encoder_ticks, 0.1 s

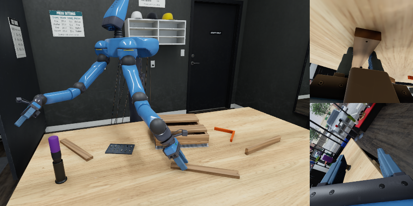R joints -24 50 44 63 -37 155, 762 226 937, 52 82 -22, 57 -53 -63, 70. L joints 71 51 38 -30 -71 -119, 205 906 782, -35 45 -82, -80 -60 0, 37. Torso joints 541. Base. Camera 769 1401 1317, -59 -75 -30, -78 62 -1
1769,2620,2546,2760,1628,3808,70,2856,2631,2481,1703,1238,700,37,541,0,0,2048

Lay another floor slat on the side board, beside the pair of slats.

1771,2619,2548,2759,1622,3800,70,2856,2631,2484,1703,1234,698,0,541,0,0,2048
